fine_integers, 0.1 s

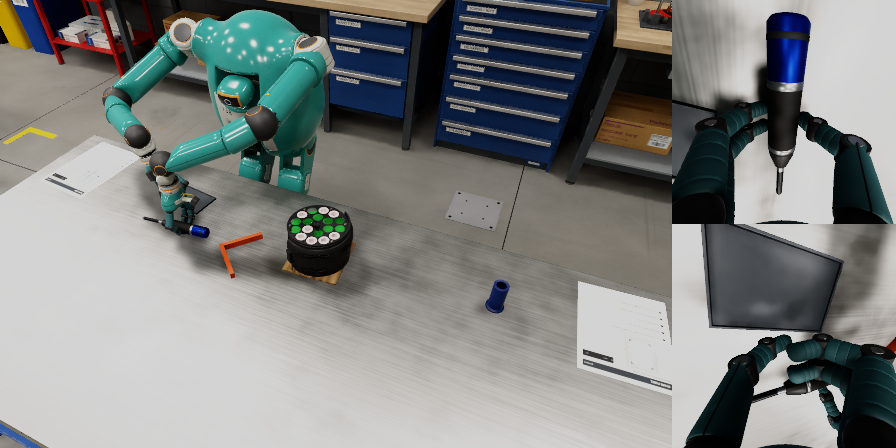R 427 -91 39, -3 33 -94, -10 94 33, 0, tips 0 0 145, 12 11 108, -12 11 109. L 515 -8 22, 0 0 -100, 100 10 0, 28, tips 0 22 145, 12 -23 146, -12 -23 146. Base. Camera 1305 875 1007, -68 -31 -67, -41 91 -1
42708,-9140,3879,1575,-30771,-5181,0,0,28,14537,1151,1096,10821,-1151,1069,10859,51530,-791,2232,21082,23271,22,2821,0,2215,14495,1152,-2315,14643,-1152,-2316,14643,0,0,0

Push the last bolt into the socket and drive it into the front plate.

42697,-9138,3880,1575,-30771,-5182,0,0,71,14541,1152,1158,10857,-1151,1052,10892,51531,-790,2532,21077,23271,20,1373,0,-281,13397,1151,-230,13943,-1151,-243,13859,-4,-9,0
